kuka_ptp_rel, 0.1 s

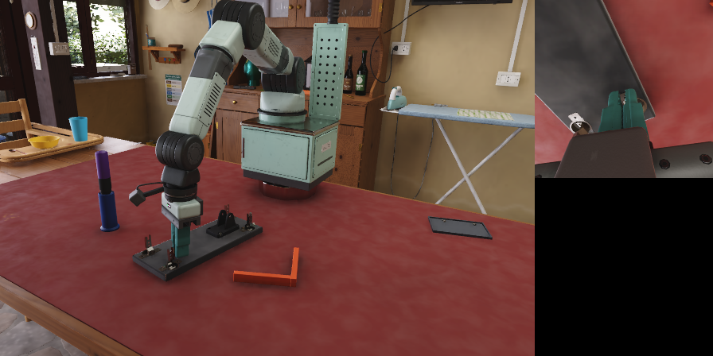R joints -11 63 -7 83 8 32 -155, 562 31 805, 4 -2 -100, 41 91 0, 6. Camera 1125 572 1240, -82 -47 -33, -51 86 2

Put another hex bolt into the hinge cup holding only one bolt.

PTP_REL {A1 0.06, A2 0.33, A3 0.05, A4 -0.28, A5 -0.03, A6 -0.05, A7 0.02}
GRIP(0.0)
